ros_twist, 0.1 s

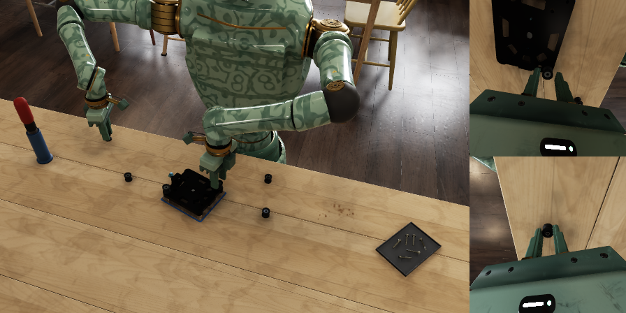R 357 -373 42, 0 1 -100, 97 26 0, 21. L 449 36 62, 0 -1 -100, -97 25 0, 30. Base. Camera 1168 294 917, -68 -20 -71, -30 95 2

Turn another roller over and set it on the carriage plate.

right_twist: {linear: {x: 0.042, y: 0.132, z: 0.100}, angular: {x: 0.57, y: 0.02, z: -0.10}}
right_gripper: {position: 0.015}
left_twist: {linear: {x: -0.003, y: -0.014, z: 0.084}, angular: {x: -0.72, y: 0.02, z: 0.13}}
left_gripper: {position: 0.034}
cmd_vel: {linear: {x: 0.000, y: 0.000}, angular: {z: 0.00}}
